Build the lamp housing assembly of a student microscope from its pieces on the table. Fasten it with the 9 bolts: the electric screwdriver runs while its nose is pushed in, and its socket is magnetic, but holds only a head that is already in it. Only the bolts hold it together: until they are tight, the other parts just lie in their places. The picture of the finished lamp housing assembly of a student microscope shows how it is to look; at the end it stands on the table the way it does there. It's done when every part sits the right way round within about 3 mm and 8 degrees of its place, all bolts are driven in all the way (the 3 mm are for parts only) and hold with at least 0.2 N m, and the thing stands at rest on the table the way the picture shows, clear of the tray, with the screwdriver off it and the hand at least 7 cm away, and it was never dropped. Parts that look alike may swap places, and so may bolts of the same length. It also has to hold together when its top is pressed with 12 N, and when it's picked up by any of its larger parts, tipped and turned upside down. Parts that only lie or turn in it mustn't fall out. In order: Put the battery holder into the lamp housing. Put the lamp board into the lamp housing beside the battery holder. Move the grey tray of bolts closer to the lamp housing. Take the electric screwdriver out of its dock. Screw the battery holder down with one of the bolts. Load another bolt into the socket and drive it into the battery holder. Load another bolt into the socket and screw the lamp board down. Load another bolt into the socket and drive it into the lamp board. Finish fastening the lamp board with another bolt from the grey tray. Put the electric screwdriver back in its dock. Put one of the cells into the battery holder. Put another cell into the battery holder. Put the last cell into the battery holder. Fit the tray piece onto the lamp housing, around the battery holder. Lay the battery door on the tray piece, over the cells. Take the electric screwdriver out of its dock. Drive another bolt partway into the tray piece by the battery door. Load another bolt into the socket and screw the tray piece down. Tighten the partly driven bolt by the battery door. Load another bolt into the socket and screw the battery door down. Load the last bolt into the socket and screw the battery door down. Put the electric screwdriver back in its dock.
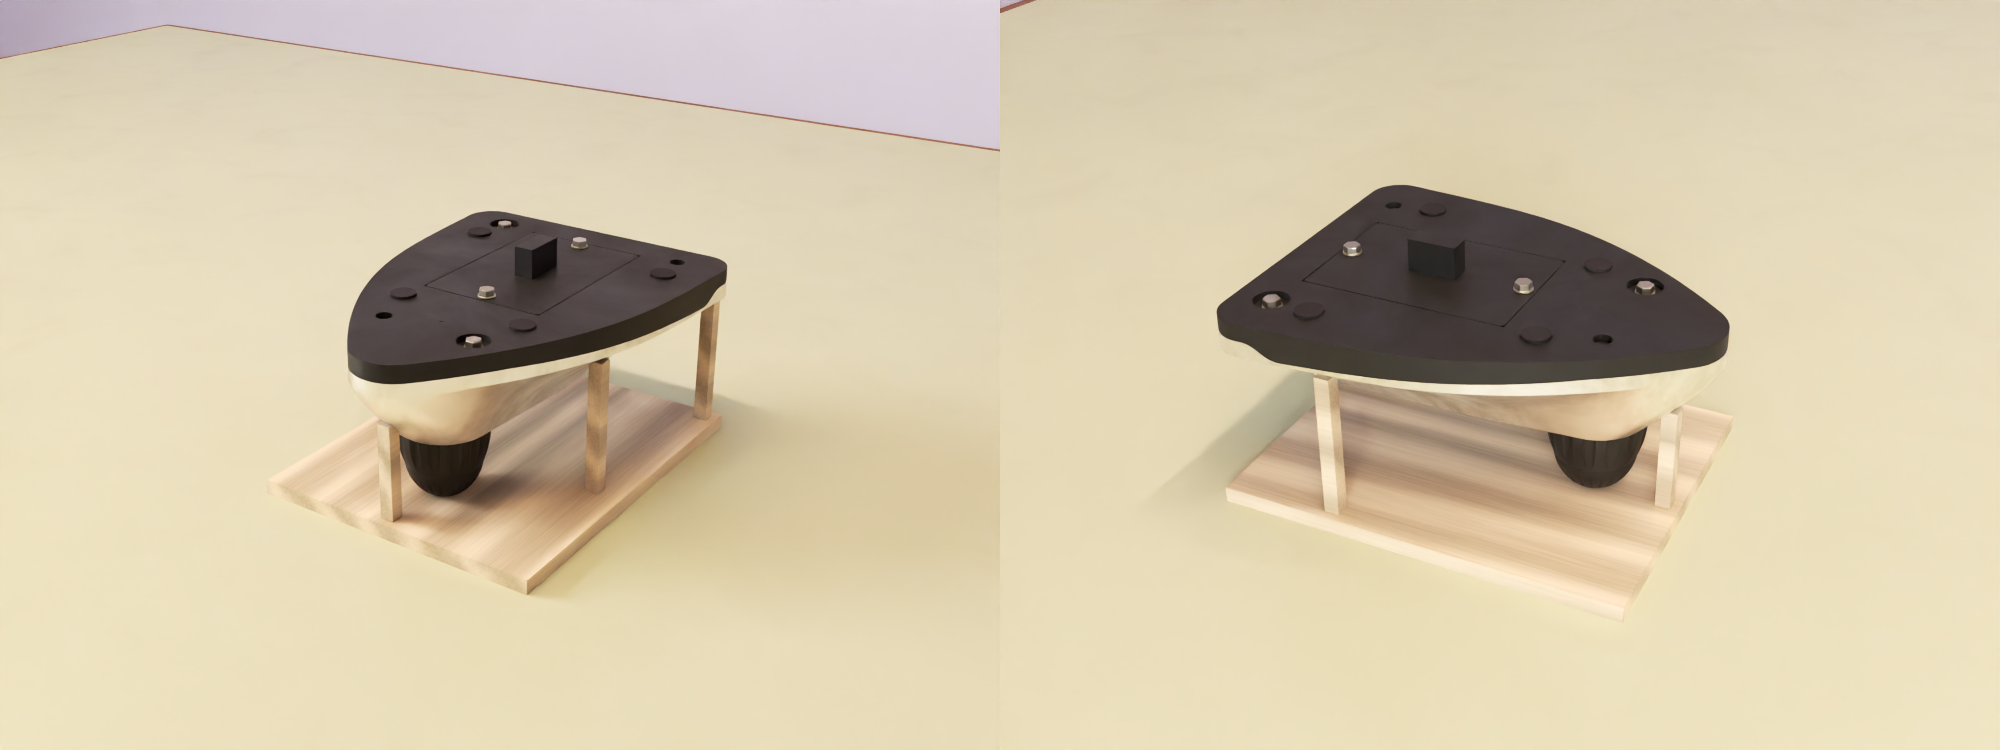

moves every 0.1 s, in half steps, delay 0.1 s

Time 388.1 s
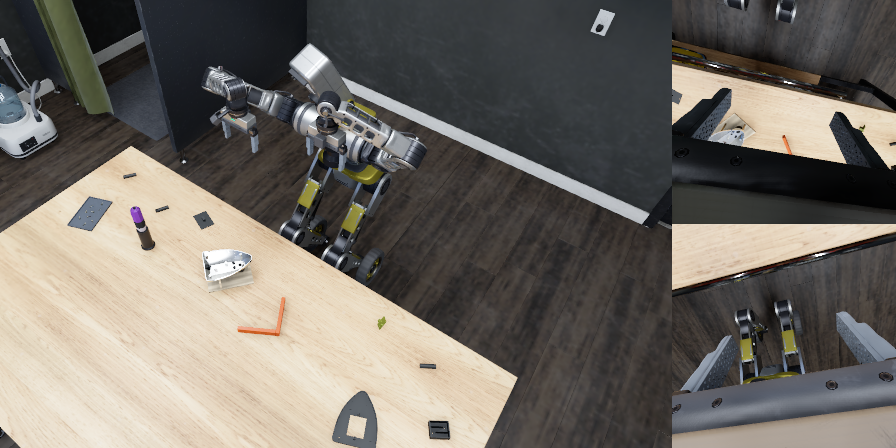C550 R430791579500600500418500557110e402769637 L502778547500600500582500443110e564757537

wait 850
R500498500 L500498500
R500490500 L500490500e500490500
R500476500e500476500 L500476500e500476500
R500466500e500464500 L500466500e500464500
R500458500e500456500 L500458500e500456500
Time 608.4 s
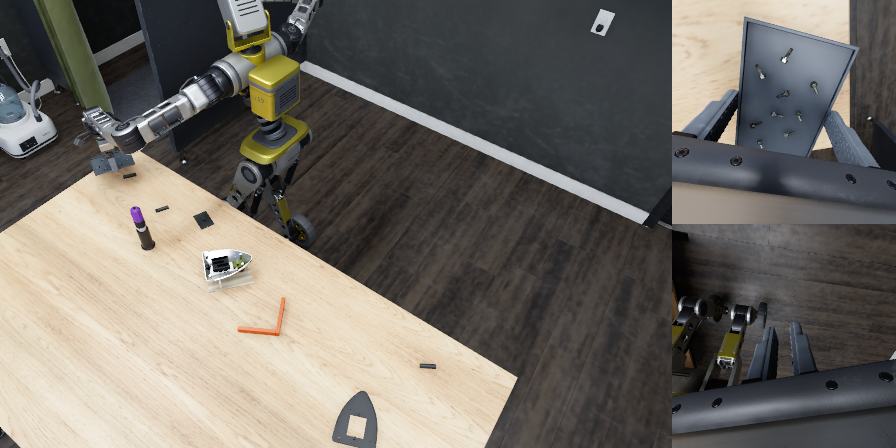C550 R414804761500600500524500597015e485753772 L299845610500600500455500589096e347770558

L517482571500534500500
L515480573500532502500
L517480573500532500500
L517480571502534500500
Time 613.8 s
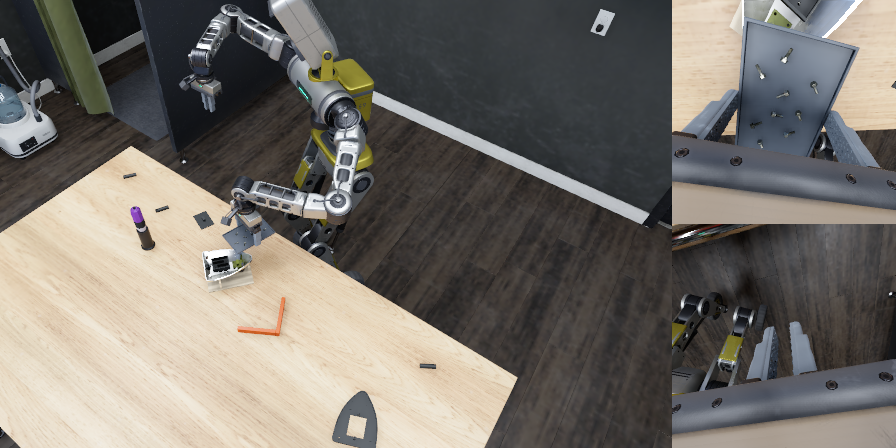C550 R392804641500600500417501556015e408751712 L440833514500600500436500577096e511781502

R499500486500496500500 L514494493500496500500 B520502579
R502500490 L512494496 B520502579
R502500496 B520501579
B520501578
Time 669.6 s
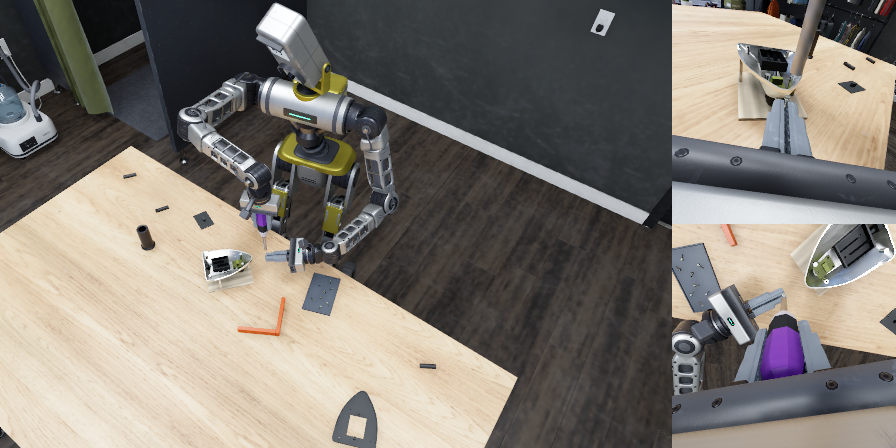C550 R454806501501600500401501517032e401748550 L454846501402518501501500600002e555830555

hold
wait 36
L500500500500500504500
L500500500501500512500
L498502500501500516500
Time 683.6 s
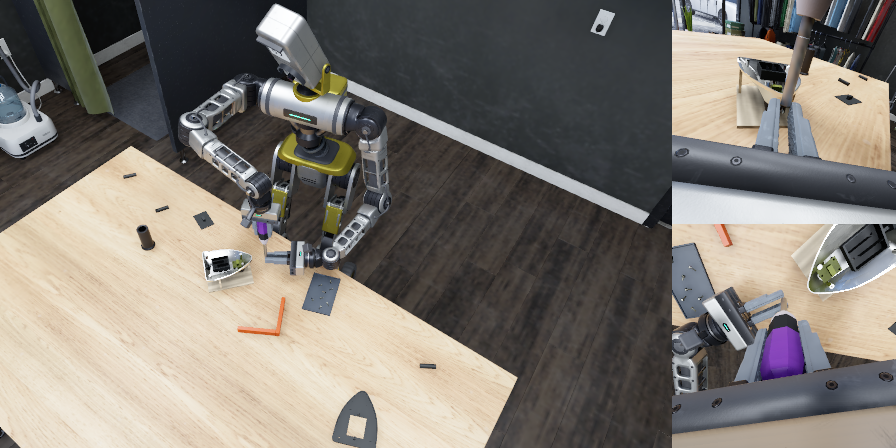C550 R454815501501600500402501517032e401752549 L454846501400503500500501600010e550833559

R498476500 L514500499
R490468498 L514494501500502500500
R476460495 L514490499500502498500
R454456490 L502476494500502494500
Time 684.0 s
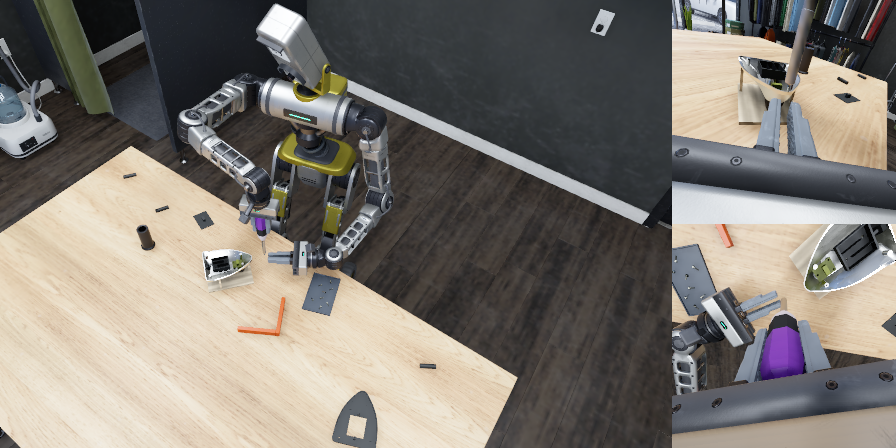C550 R453809501501600500401501517032e401750550 L457846501400504501501500600009e552833559

R433458485 L486462489499502488497
R419466481 L463448480499504480500
R409478478e467490521 L445444472499504472500
R405496478 L430452465499506466505
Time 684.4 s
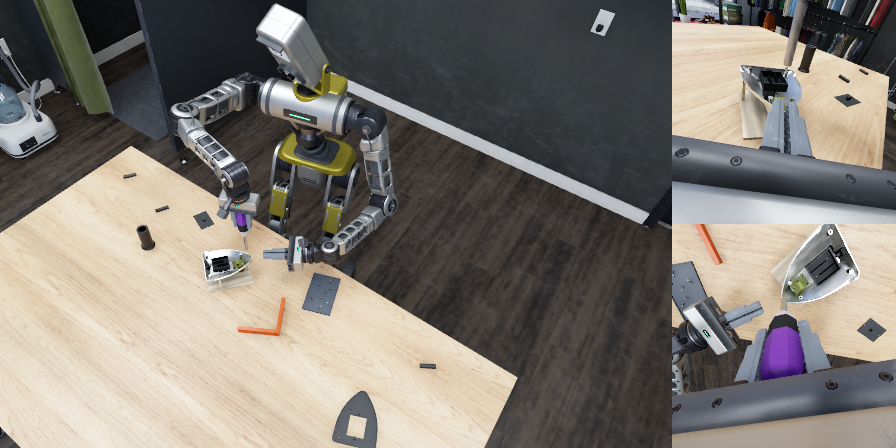C550 R437801497501600500401501517032e395747554 L452837497401515503503501600003e554830552

R407512480 L424466463498506462497
R419526481 L428488465498506464497
R435530483 L439506469499504468500
R457530488 L455520478499502478500
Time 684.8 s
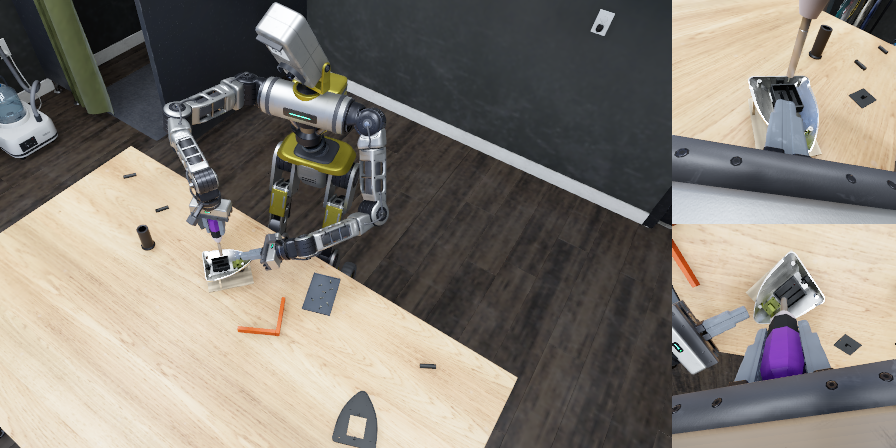C550 R418805492501600500401501517032e388749558 L436831489409541507508500600000e543820532

R476524493 L473524487499502486500
R492514498 L490522494
R498508500 L498516498
R500504500 L500510500
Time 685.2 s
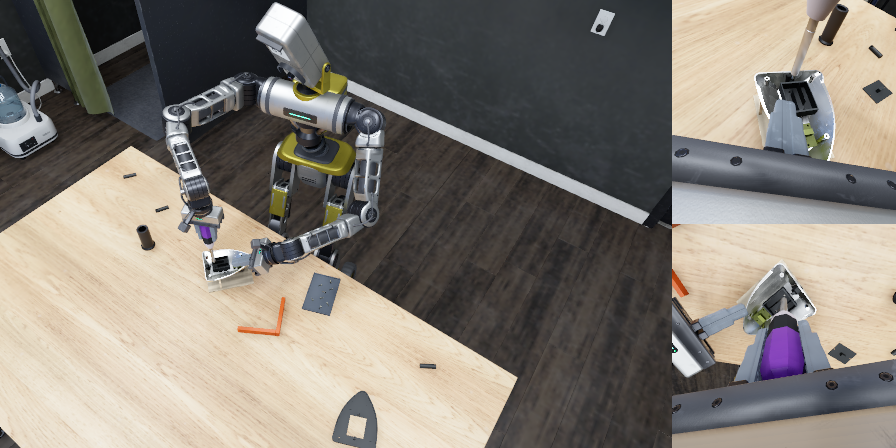C550 R414810491501600500401501517032e387753558 L431836487414549508509500600000e535815526

R500502500 L500506500
L500504500
hold
hold
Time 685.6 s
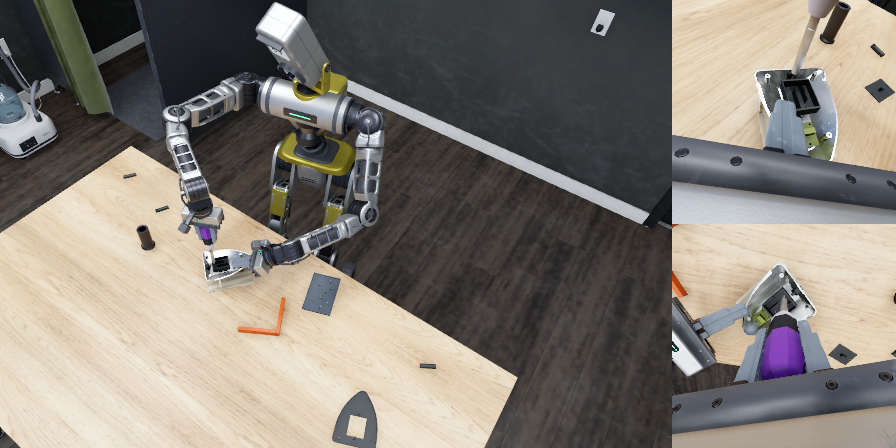C550 R413811491501600500402501517032e387753558 L430838486413549508509500600000e534816527

hold
hold
hold
hold
hold
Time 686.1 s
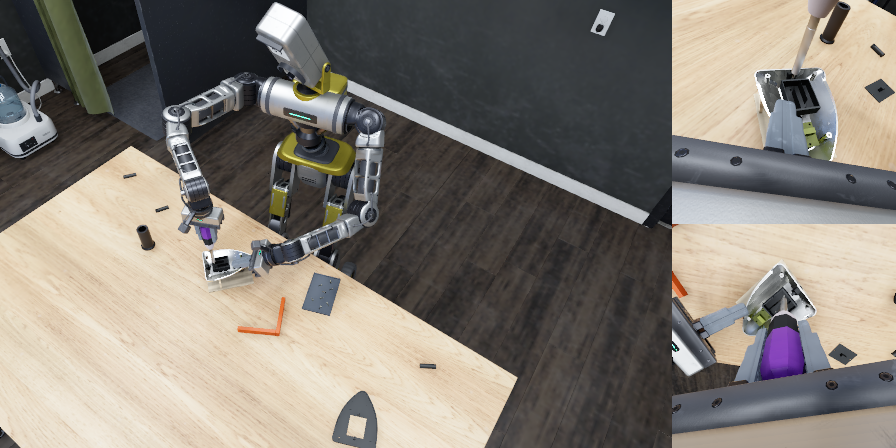C550 R413810491501600500401501517032e387753558 L430837487413549508509500600000e534816527

hold
hold
hold
hold
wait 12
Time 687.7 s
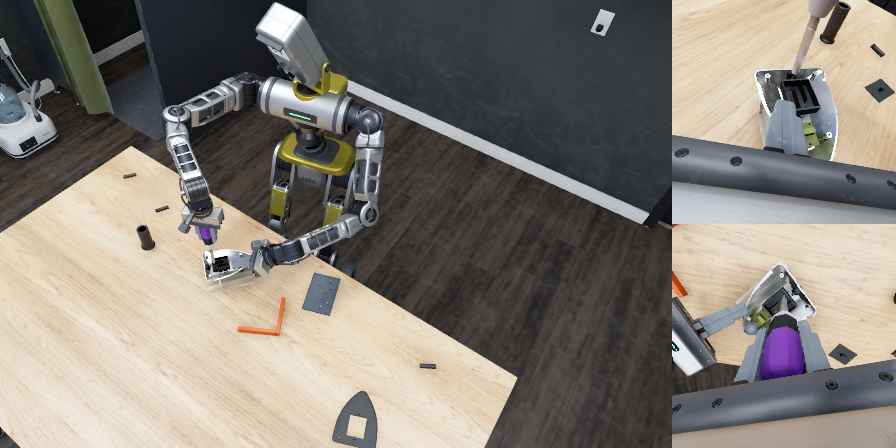C550 R413810491501600500402501517032e387753558 L430837487413549508509500600000e534816527

hold
hold
hold
hold
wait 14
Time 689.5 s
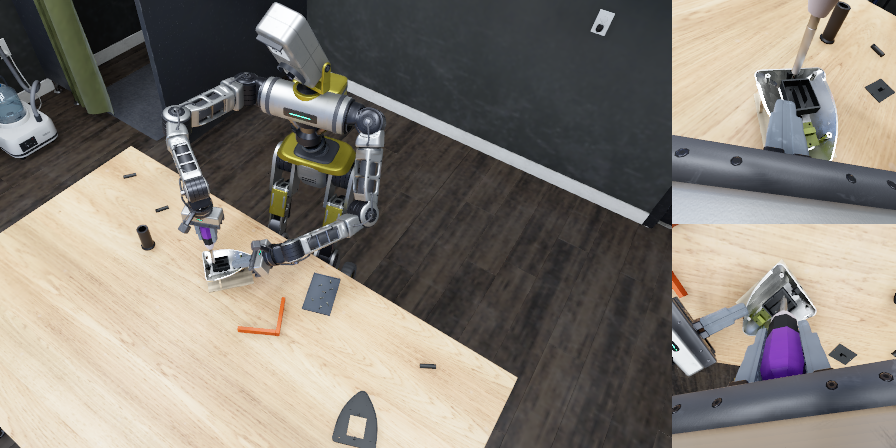C550 R413810491501600500402501517032e387753558 L430837487413549508509500600000e534816527

hold
hold
hold
hold
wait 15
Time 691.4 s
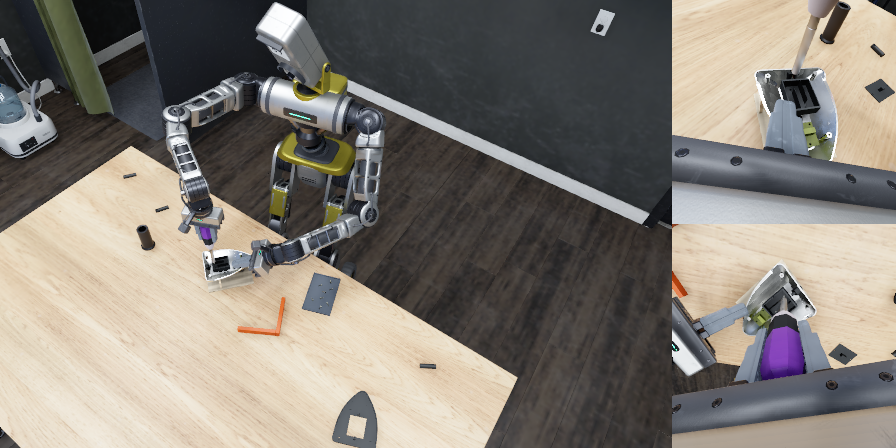C550 R413810491501600500402501517032e387753558 L430837487413549508509500600000e534816527

hold
hold
hold
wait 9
R502502502 L500502500
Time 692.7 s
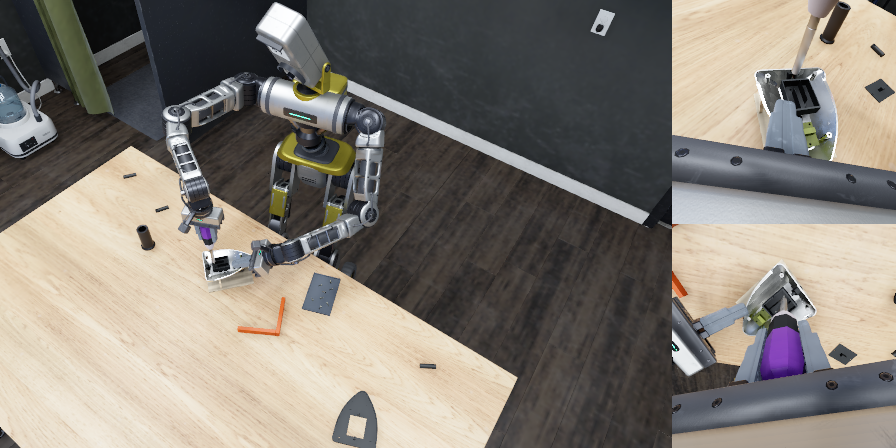C550 R413810491501600500402501517032e387753558 L430837487413549508509500600000e534816527

R502506502 L500506502
R500514502 L500512502
R498520504 L502516502500500498500
R500518504 L502518502
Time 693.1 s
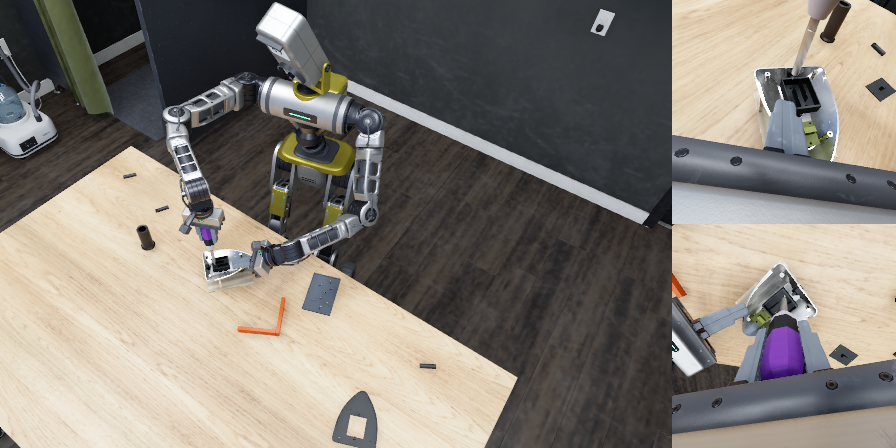C550 R414812491501600500402501517032e387754558 L430838487413549508509500600000e534816527

R500512502e500500500 L502520502
R500506500 L502516502
L502510502
hold
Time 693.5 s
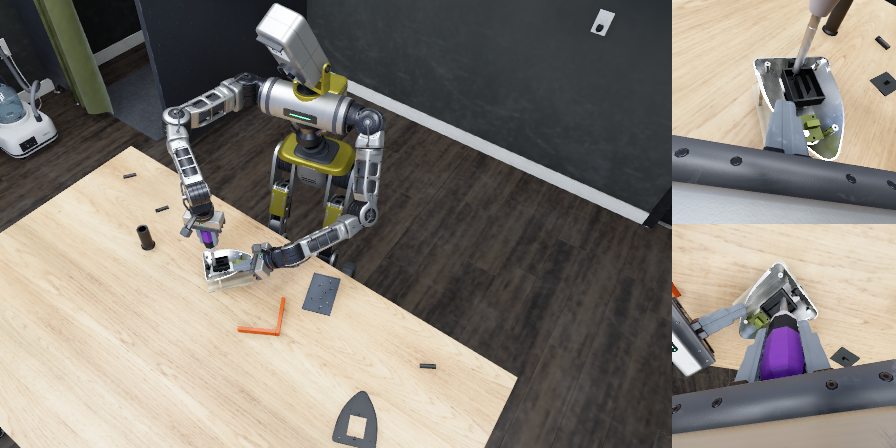C550 R413816492501600500402501517032e386755558 L431843487414550508509500600000e534818528

hold
L500500500
hold
hold
hold
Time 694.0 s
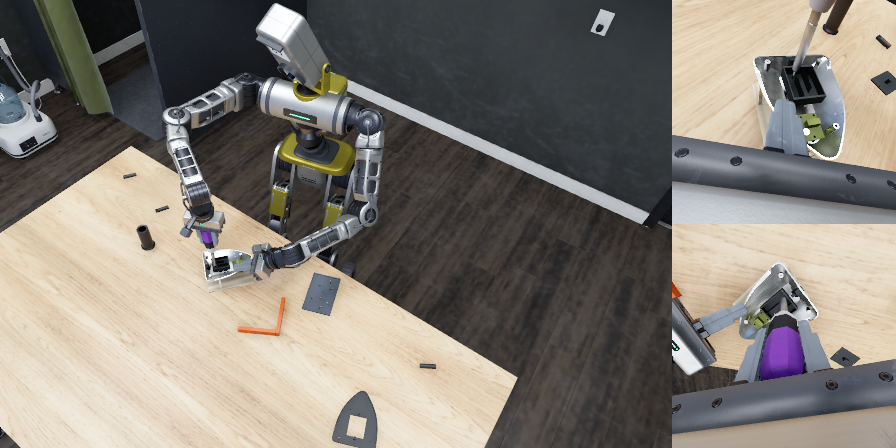C550 R414816491501600500402501517032e386755558 L431844487414550508509500600000e534818529

hold
hold
hold
hold
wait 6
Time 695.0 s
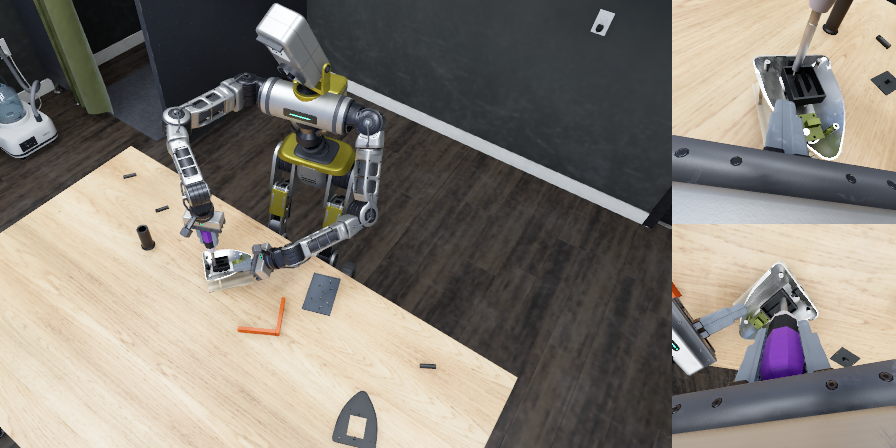C550 R414816491501600500402501517032e386755558 L431844487414550508509500600000e534818529

hold
hold
hold
hold
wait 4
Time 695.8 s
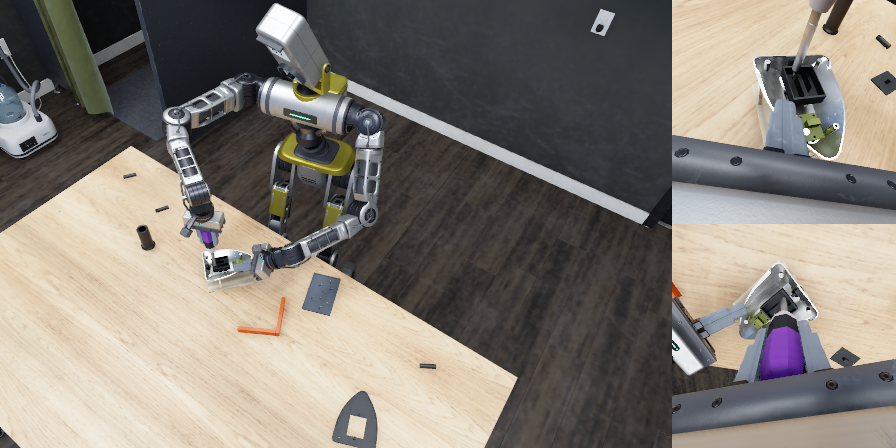C550 R414816491501600500402501517032e386755558 L431844487414550508509500600000e534818529

hold
hold
hold
hold
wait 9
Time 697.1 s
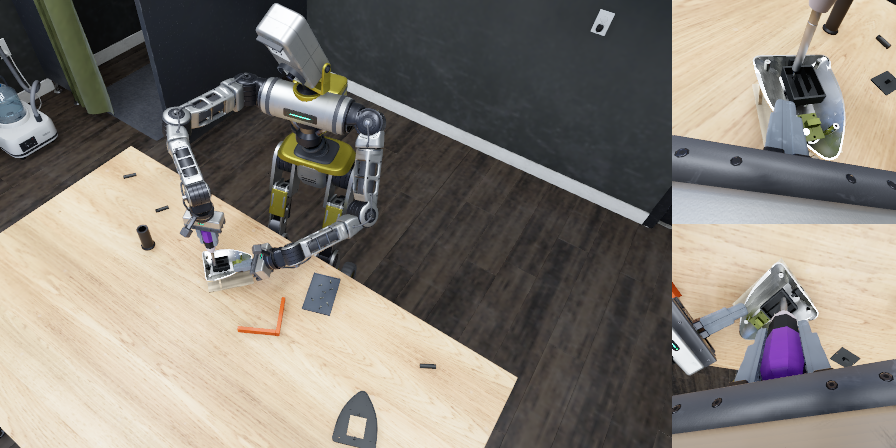C550 R414816491501600500402501517032e386755558 L431844487414550508509500600000e534818529

hold
hold
hold
hold
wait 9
